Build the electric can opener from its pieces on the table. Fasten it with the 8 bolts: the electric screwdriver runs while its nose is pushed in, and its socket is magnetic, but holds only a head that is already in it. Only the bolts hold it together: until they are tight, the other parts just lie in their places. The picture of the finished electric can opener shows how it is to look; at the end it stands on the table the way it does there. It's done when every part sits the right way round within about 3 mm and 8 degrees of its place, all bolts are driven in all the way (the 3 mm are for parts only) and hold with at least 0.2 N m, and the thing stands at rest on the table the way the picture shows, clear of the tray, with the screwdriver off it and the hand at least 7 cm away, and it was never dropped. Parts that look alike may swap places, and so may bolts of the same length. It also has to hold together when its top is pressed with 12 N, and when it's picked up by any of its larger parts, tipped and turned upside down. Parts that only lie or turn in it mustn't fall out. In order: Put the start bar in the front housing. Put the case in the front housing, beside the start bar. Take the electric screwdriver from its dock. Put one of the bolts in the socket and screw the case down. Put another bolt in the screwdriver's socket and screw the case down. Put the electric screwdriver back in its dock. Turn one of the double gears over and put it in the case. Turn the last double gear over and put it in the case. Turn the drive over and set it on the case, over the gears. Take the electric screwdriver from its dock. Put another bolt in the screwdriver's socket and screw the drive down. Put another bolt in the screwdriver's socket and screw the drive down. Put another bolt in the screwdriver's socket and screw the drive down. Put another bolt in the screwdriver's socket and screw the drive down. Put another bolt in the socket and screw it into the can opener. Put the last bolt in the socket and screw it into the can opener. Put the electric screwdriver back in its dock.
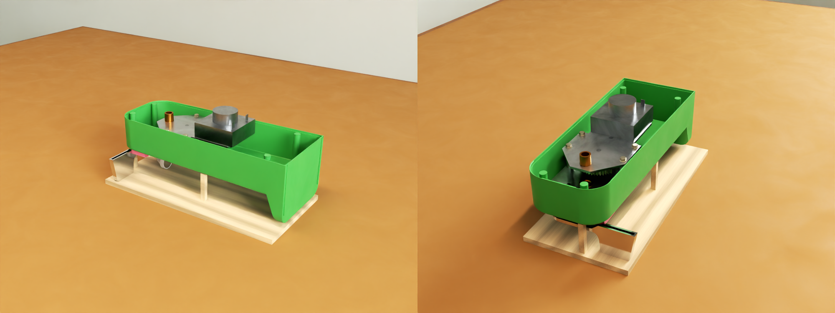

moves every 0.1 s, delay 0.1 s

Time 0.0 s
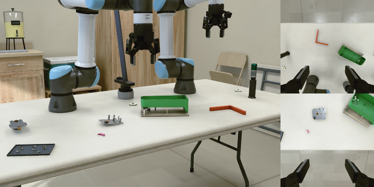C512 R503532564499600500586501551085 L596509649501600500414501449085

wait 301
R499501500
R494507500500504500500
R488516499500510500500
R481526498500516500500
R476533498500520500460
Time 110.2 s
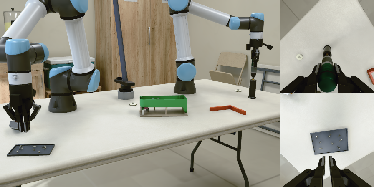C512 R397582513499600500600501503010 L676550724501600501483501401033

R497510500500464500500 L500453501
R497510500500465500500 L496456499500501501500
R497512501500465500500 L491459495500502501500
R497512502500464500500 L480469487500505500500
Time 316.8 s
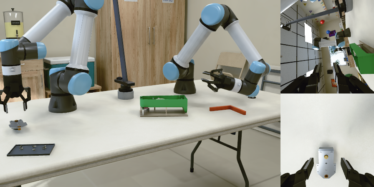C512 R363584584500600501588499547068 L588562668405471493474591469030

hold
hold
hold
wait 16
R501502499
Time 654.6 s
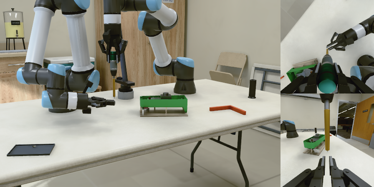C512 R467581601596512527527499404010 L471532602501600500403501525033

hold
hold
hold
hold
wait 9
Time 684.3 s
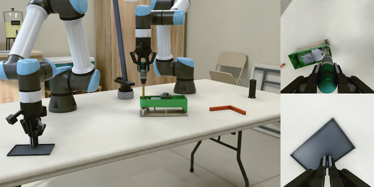C512 R401599524500600499420500560005 L505548638501600500403501525033

R500500492
R500500494500500500497
R500500496
R500501498
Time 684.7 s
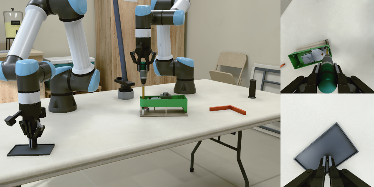C512 R401599521500600500420500560000 L505548638501600500403501525033

R500502499500500500514
R500500500500500500504
R501498500
R502493501
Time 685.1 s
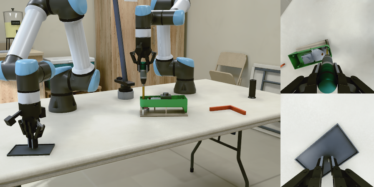C512 R401599521500600500420500560009 L505548638501600500403501525033

R502491503
R502492504
R502496504
hold
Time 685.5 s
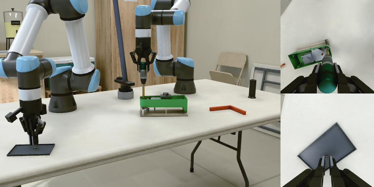C512 R402596522500600500420500560010 L505548638501600500403501525033

hold
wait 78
R501500501 L500497500
R505500503500501500500 L500487500
R508500505500502500500 L500474499
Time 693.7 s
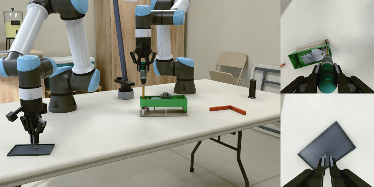C512 R403596523500600500420500560010 L505547638501600500403501525033

R509499505500502500500 L497460496
R508499504500502500500 L492455490
L479466478
R502500501 L467484467
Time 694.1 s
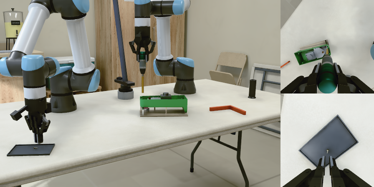C512 R406595525500600500422500562010 L502530634501600499403501525033

L462496461
R500500500 L460497460
L462498461
L462498461
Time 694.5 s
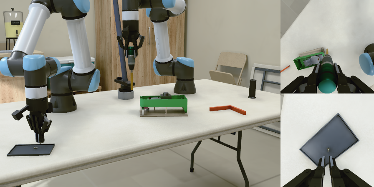C512 R406595525500600500422500562010 L486527618501600500403501525033

L465498462
L467500466
L478509477
L490515489
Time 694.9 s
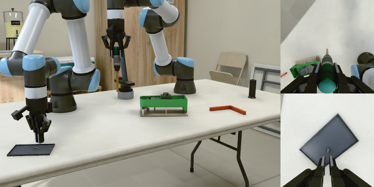C512 R406596525500600500422500562010 L471527602501600500403501525033

L496510496
R500500500 L499503499
hold
hold
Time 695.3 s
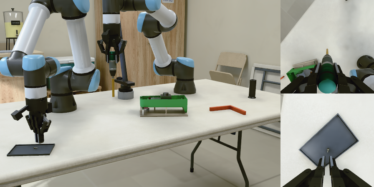C512 R406596525500600500422500562010 L470531601501600500403501525033

hold
L500499500
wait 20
R499501499500503500500
R496503497500509500500
R495505497500510500500
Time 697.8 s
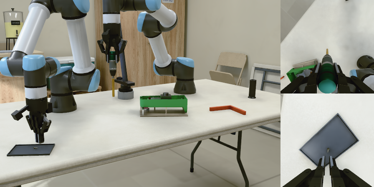C512 R406596525500600500424500565010 L470531601501600500403501525033

R498505498
R500505499
R500506500
R500506500
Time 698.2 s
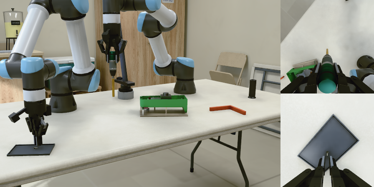C512 R405598524500600500429500570010 L470531601501600500403501525033

R500505500
R500504500500501500503
R500502500500501500503
R500500500500500500494
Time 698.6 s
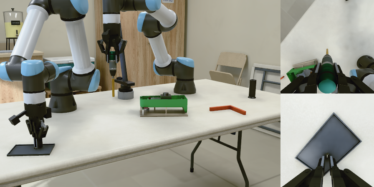C512 R405600524500600500429500571013 L470531601501600500403501525033

hold
hold
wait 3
R499500500
R499501499
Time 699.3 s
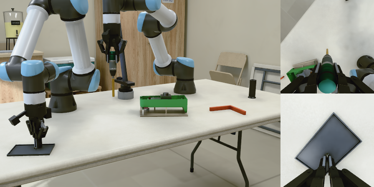C512 R405600524500600500429500571005 L470531601501600500403501525033

R499501498
R499501499
hold
hold
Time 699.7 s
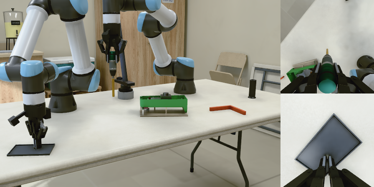C512 R405601523500600500429500571005 L470531601501600500403501525033

hold
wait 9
R500500500500500500495
hold
hold
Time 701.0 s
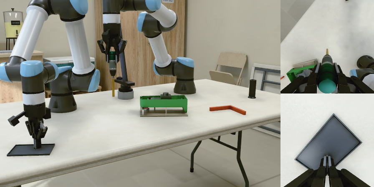C512 R405601523500600500429500571002 L470531601501600500403501525033

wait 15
R500499500
R499491500
R500481501500501500500
R506478508504510497500
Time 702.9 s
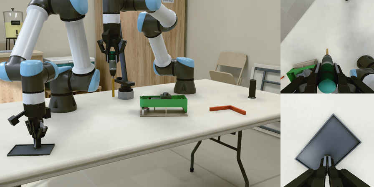C512 R404598523500600500429500571002 L470531601501600500403501525033

R513482517509520493500
R518487524513526491500
R520493527516530491500
R520496528518532492500
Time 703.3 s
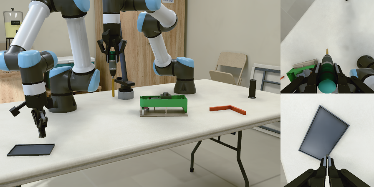C512 R410591531511599511454495589002 L470531601501600500403501525033

R520497529519532492500
R520497529519531493500
R520497528520531495500
R519496526522530496500
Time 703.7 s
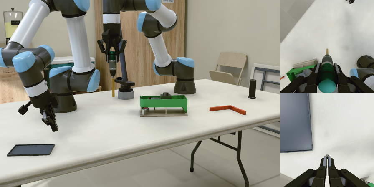C512 R419590544529592527497472596002 L470531601501600500403501525033

R519497526523529496500
R519497526524529497500
R520496526525529499500
R519496525525527499500
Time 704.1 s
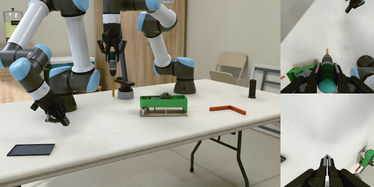C512 R427588555548579539535442574002 L470531601501600500403501525033

R518496525525526499500
R518496526527525500500
R519496525528524501500
R519497525529524501500
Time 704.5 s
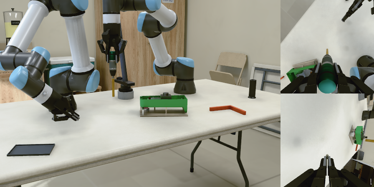C512 R435586566563563545557423528002 L470531601501600500403501525033

R518496525528523501500
R518496525529522501500
R518496523530520502500
R517497523531519502500
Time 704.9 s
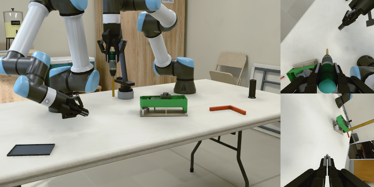C512 R443585577577546544560424474002 L470531601501600500403501525033

R516496523531519501500
R516496522531518501500
R517496523532517501500
R517496523532515501500
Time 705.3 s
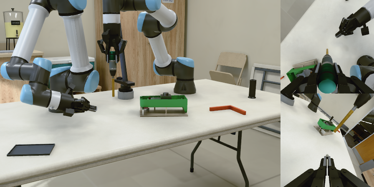C512 R450583587588528538547450427002 L470531601501600500403501525033

R518496522532514501500
R522496521529512501500
R526496520524510500500
R526496515515506500500
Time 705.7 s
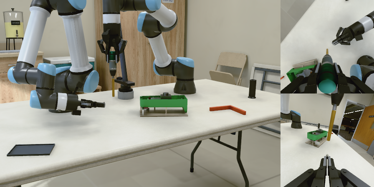C512 R459581597595514530531490405002 L470531601501600500403501525033

R521497509506503500500
R512499503
hold
R500500500
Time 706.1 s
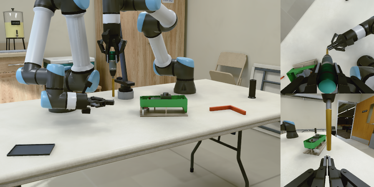C512 R467581601596511527527499404002 L470531601501600500403501525033

hold
hold
hold
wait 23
L500500501
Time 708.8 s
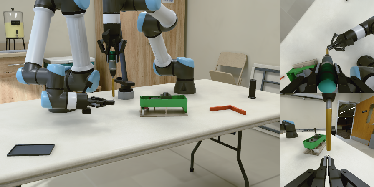C512 R467581601596511527527499404002 L470531601501600500403501525033

L500501502
L501502502
L501502502
hold
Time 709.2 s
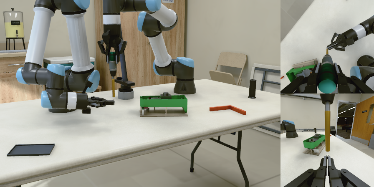C512 R467581601596511527527499404002 L470532601501600500403501525033

hold
R500499500
hold
hold
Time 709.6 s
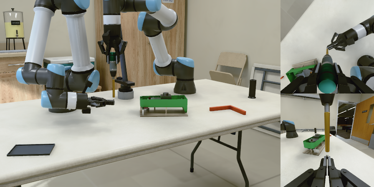C512 R467580601596511527527499404002 L470532601501600500403501525033

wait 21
L500500500
L500503500
L500504500
L500503500
L500502500
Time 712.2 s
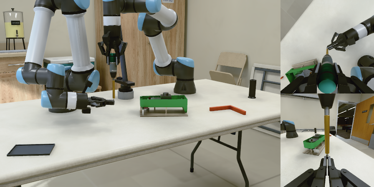C512 R467580601596511527527499404002 L470534601501600500403501525033

L500502500
L500502500
L500503500
L500505500
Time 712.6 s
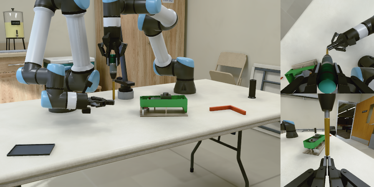C512 R467581600596511527527499404002 L470535601501600500403501525033

L500506500
L500505500
L500502500
L500500500
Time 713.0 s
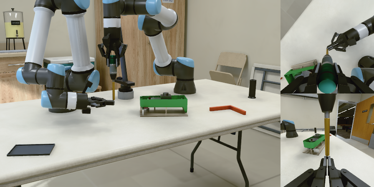C512 R467581601596512527527499404002 L470536602501600500403501525033

hold
hold
L500500500
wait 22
R500500500500500500514
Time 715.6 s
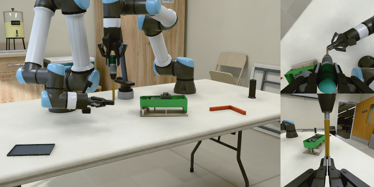C512 R467580601596512527527499404002 L470536601501600500403501525033

R500500500500500500504
L500499500
hold
hold
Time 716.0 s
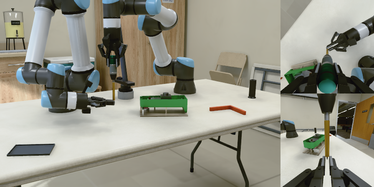C512 R467580601596512527527499404010 L470536601501600500403501525033

L500498500
L500497500
L500496500
L500494500
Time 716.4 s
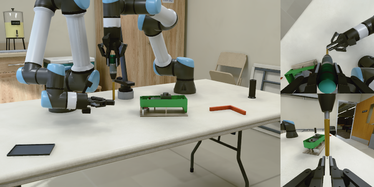C512 R467580601596511527527499404010 L470535601501600500403501525033

L500492500
L500491500
L500492500
L500494501
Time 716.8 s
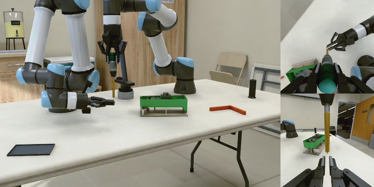C512 R467580601596511527527499404010 L470532601501600500403501525033

hold
hold
hold
hold
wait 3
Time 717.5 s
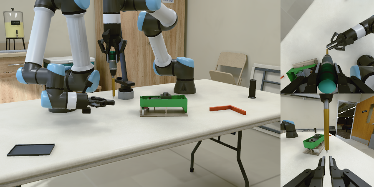C512 R467580601596512527527499404010 L470531602501600500403501525033

hold
hold
hold
hold
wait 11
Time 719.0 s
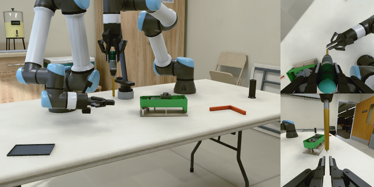C512 R467580601596512527527499404010 L470531602501600500403501525033

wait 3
R495499499 L504499505
R487499497 L511499513
R478498494 L520499524
R472496493 L526500533
R473496494 L530500539
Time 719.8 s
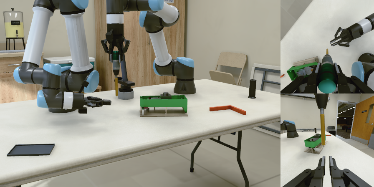C512 R460580599596512526526499404010 L476532609500600500403500525033

R479497496 L533501542500500499500
R488499498 L534501542
R496500499 L533500540
L533499540
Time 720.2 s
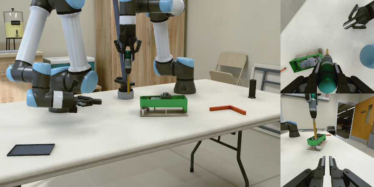C512 R452579597596511526526499404010 L490533627501600499403501525033

L532499539
L531501537
L530506534
L521511525
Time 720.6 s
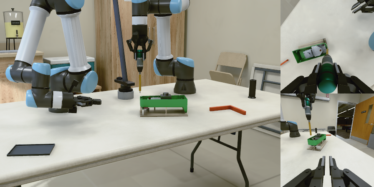C512 R452579597596511527527499404010 L504534644501600499403501525033

L510516511
L502514503
R500500500
hold
